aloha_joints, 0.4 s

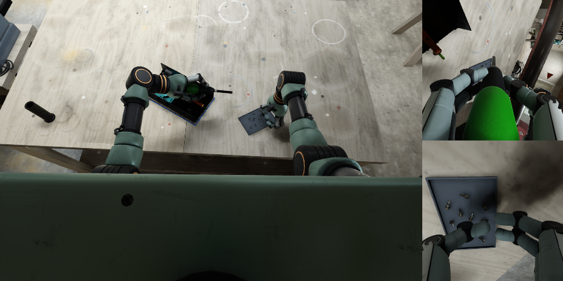R joints 24 2 55 6 -86 147, 507 -237 39, -12 7 -99, -85 -52 7, 5, tips 0 -12 130, 12 10 131, -12 10 131. L joints 14 -2 76 53 -73 110, 565 40 184, 28 -79 -55, 32 -46 83, 20, tips 0 21 145, 12 -14 146, -12 -17 146. Torso joints 855. Base. Camera 112 4 830, 36 0 -93, 1 -100 0
[0.249, -0.037, 1.333, 0.919, -1.279, 1.923, 0.16, 0.000, 0.021, 0.145, 0.012, -0.014, 0.146, -0.012, -0.017, 0.146, 0.419, 0.033, 0.955, 0.105, -1.494, 2.570, 0.04, 0.000, -0.012, 0.130, 0.012, 0.010, 0.131, -0.012, 0.010, 0.131, 0.855, 0.000, 0.000, 0.000]

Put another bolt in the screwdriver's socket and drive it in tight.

[0.240, -0.047, 1.352, 0.903, -1.283, 1.931, 0.04, 0.000, -0.009, 0.129, 0.012, 0.010, 0.134, -0.012, 0.010, 0.132, 0.409, 0.041, 0.970, 0.115, -1.497, 2.566, 0.04, 0.000, -0.012, 0.130, 0.012, 0.011, 0.131, -0.012, 0.011, 0.131, 0.855, 0.025, 0.058, 0.002]
